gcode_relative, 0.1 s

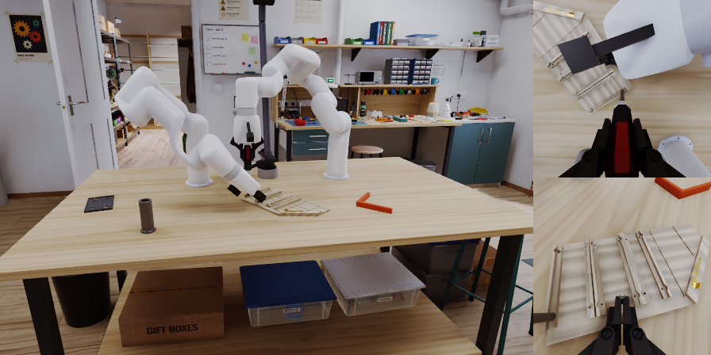R 385 -102 805, -24 66 -71, 94 34 0, 2. L 295 -133 947, 0 1 -100, 0 -100 -1, 28. Camera 1562 -283 1245, -94 17 -30, 17 98 0

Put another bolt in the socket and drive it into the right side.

T1 G91 G1 X-0.5 Y-0.7 Z-2.3 A0.0 B0.0 C0.0 S0.3
T2 G91 G1 X-0.7 Y-0.5 Z-0.1 A0.0 B0.0 C0.0 S0.1
